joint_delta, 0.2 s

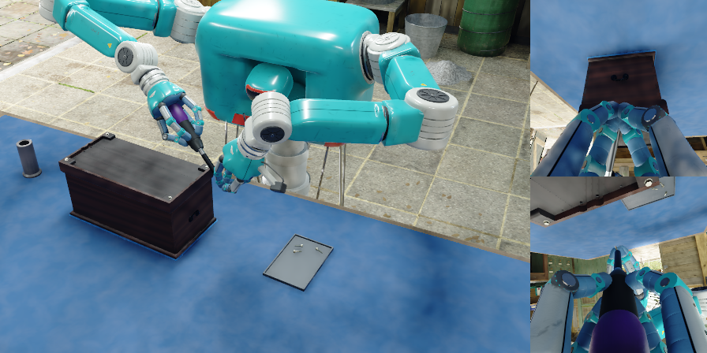R joints 102 65 -89 124 77 -20 -8, 442 -26 251, 31 79 -53, -39 62 68, 22, tips 0 -18 122, 18 0 122, 0 18 122, -18 0 122. L joints 85 49 -66 91 -66 73 90, 484 77 191, -11 -50 -86, 82 45 -36, 0, tips 0 6 124, 6 0 125, 0 -4 125, -6 0 125. Torso joints 358. Base. Camera 1286 546 837, -75 -36 -56, -43 90 0

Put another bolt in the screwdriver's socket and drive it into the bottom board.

R534497469498507510358485t500524485i468494477m499469478r534494474 L501500501501501500501501t500483490i474500482m500525483r525500483 T499 B500500500
